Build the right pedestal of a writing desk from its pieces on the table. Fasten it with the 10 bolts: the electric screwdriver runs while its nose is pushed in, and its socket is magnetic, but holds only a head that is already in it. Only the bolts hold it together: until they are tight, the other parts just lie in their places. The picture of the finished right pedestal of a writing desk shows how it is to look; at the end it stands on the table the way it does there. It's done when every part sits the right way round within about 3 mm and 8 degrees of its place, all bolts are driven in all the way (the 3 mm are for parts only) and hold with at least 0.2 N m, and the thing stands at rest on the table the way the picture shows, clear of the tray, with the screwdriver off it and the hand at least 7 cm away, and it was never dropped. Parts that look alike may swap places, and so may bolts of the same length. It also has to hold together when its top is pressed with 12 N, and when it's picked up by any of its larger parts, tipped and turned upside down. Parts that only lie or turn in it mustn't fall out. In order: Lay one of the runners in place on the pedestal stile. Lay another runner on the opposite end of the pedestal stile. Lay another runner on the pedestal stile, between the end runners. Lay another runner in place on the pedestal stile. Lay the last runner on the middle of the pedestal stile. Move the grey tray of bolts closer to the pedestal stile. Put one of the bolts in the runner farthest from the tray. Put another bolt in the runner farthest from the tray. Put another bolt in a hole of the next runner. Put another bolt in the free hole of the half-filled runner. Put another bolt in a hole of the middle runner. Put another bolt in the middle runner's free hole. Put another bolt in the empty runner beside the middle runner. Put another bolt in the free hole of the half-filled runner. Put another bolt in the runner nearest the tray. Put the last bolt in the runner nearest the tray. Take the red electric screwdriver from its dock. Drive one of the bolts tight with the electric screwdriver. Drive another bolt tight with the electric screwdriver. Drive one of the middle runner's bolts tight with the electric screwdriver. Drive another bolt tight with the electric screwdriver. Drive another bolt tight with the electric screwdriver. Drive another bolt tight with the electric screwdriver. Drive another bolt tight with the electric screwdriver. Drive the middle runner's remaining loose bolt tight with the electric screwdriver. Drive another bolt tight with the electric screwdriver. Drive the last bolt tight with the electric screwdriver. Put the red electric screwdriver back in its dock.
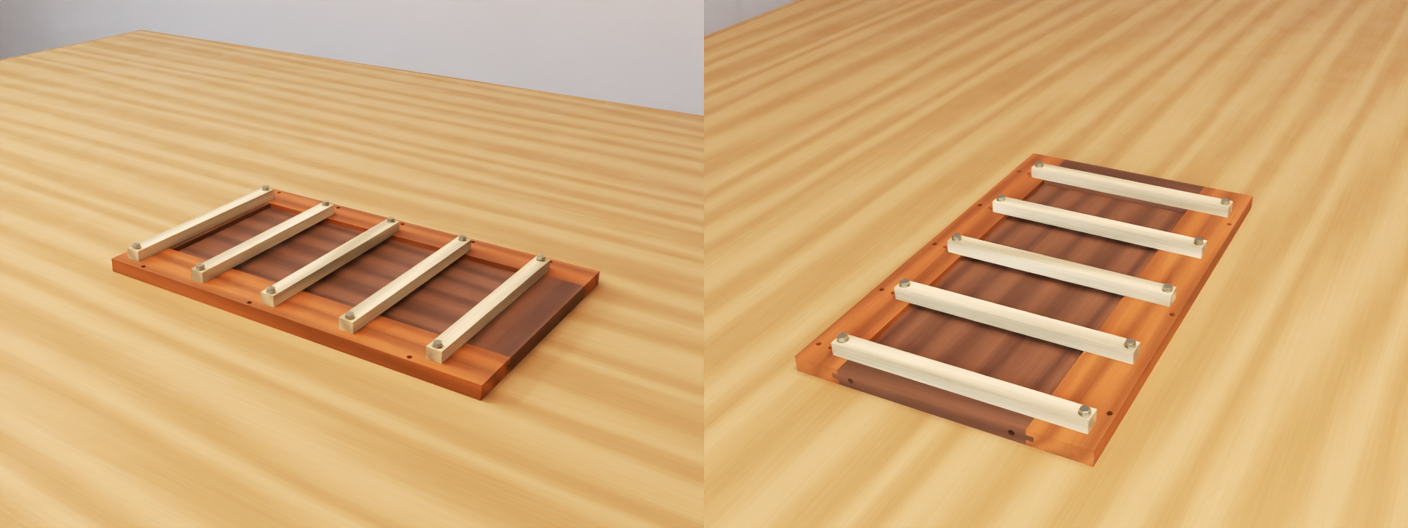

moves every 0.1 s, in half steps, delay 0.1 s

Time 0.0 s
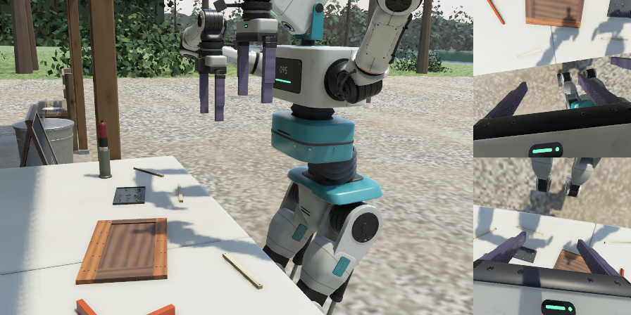C517 R482564568501600500537500407128e462514638 L510542506500600500463500593128e581482481

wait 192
R506502500499502498500
R516504496498504493500
R524504494495506488500e498502506
R536506491493508481500e499500512
R544504490492512477500e498502514
